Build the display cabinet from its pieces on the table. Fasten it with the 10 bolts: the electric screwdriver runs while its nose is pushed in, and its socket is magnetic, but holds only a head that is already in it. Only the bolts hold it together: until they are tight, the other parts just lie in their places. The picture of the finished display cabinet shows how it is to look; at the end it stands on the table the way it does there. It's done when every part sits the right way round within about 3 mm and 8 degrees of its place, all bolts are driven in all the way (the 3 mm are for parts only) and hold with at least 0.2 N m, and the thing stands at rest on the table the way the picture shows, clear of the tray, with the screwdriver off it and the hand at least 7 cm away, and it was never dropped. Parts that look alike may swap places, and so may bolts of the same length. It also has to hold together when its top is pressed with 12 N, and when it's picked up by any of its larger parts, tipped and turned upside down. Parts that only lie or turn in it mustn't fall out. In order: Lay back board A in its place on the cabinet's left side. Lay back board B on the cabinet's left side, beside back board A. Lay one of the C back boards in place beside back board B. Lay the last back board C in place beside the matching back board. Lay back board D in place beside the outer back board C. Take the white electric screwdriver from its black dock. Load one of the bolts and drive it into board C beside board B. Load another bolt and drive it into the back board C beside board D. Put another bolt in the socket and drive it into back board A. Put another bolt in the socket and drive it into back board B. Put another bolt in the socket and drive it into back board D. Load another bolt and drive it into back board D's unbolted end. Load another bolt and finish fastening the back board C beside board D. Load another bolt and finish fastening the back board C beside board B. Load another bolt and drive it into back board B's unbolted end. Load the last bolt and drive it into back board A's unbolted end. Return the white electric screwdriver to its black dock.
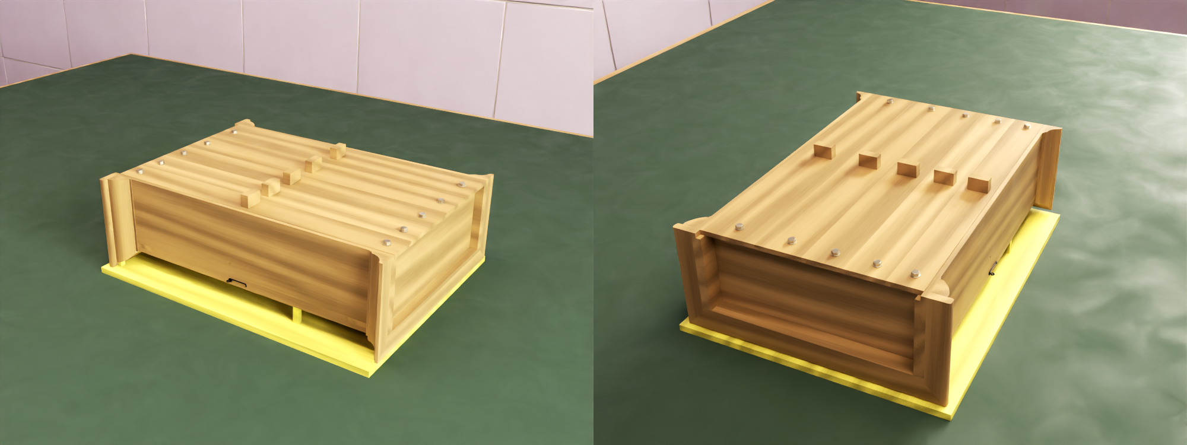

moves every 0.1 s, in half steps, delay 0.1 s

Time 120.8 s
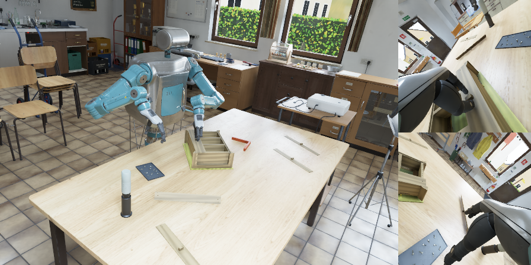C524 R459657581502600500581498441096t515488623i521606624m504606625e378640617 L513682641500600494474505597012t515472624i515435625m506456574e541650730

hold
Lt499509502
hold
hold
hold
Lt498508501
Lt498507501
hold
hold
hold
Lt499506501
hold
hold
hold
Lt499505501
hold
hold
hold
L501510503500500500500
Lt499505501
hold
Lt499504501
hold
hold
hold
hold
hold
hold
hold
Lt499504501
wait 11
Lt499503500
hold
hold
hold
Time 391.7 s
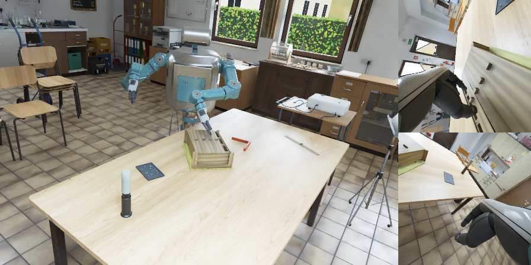C524 R407659710502600498490499401010t515529624i515564625m506544575e382652786 L531674651549587504483505598028t515483625i515424626m507456574e564625712

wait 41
L503500499t500496500i500502500
L521504488t500493500i500508500e513492498
L546510475501502498500t500493500i500511500
L545514479t500494500i500506500
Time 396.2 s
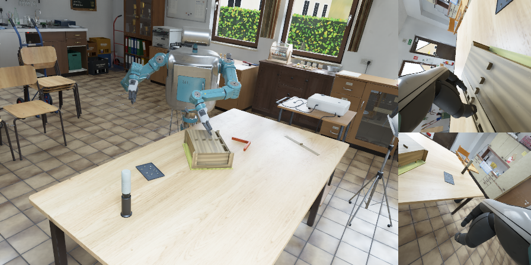C524 R407659710502600498490499401010t515529624i515564625m506544575e382653786 L534675649549587504483505598021t515478625i515429626m507456574e567624712

L528518492499502497500t500495500i500504500
L515520499t500496499i500504499m500500499
L513522500t501492498i501509498m500500497
L512518502t500499500i499500500m499500500
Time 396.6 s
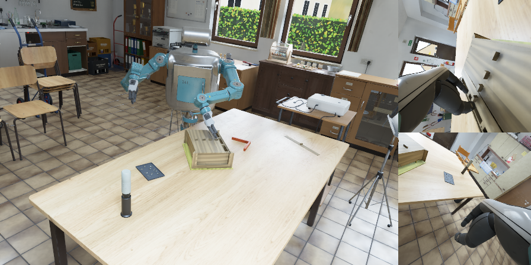C524 R407659710502600498490499401010t515529624i515564625m506544575e382653786 L540679647551586503485505599011t515472624i516436625m507456574e570626713

L510514501m500500501
L506510500i499496501m500500502
L504508499
hold
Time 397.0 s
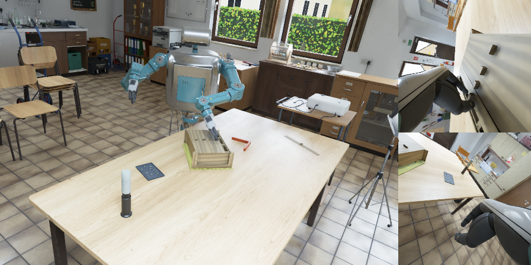C524 R407659710502600498490499401010t515529624i515564625m506544575e382653786 L542682647551586503485505599011t515471624i515435626m506456574e571627713

L500504500
L500502500
hold
hold
